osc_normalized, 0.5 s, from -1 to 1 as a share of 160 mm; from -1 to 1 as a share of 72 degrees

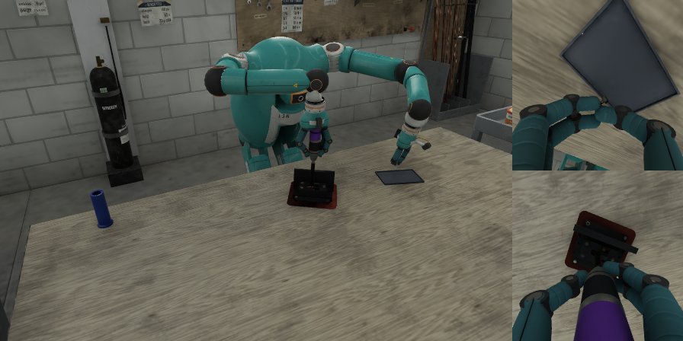R 532 -143 171, -5 4 -100, 21 98 3, 20, tips 0 -20 145, 12 15 146, -12 20 145. L 531 230 44, -26 -1 -96, 44 -89 -11, 0, tips 0 6 128, 12 -6 130, -12 -4 130. Base. Camera 1411 -722 664, -81 35 -47, 41 91 -3

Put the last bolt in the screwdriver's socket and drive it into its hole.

[0.002, 0.004, -0.015, 0.000, 0.000, 0.000, 0.92, 0.000, 0.000, 0.000, 0.000, 0.000, 0.000, 0.000, 0.000, 0.000, 0.000, 0.000, 0.000, 0.000, 0.000, 0.000, 1.00, 0.000, 0.000, 0.000, 0.000, 0.000, 0.000, 0.000, 0.000, 0.000, 0.000, 0.000, 0.000]
